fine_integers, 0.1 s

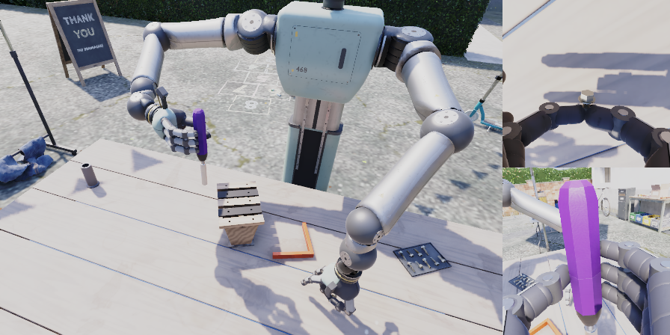R 534 -224 421, 34 94 -2, 94 -34 0, 21, tips 0 -21 145, 23 18 146, 0 18 146, -23 18 146. L 612 176 44, -5 -6 -100, 57 82 -8, 0, tips 0 8 128, 23 -79 145, 0 -8 131, -23 -79 145. Base. Camera 1076 85 807, -75 -24 -61, -32 95 3
53440,-22440,42078,-14782,-10354,-14554,2117,0,-2096,14452,2303,1786,14586,0,1791,14632,-2303,1789,14621,61220,17577,4393,-9284,-29708,1177,0,0,814,12845,2303,-7881,14472,0,-799,13051,-2303,-7857,14478,0,0,0

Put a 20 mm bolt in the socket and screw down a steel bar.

53427,-22451,42134,-14791,-10330,-14542,652,0,980,12867,2303,69,13970,0,83,14023,-2303,-69,13854,61251,17626,6092,-9287,-29708,1179,0,0,-829,11545,2303,-7826,14498,0,1905,10652,-2303,-7775,14520,8,3,1
